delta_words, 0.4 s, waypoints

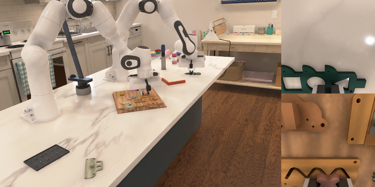R -2 531 1430, -1 100 3, -98 0 -20, 27. L 367 545 1898, 0 100 0, -98 0 22, 7. Camera 567, -2 35 94, 100 6 0

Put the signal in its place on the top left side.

R tipaway 0 open 15 L right 0 close 7
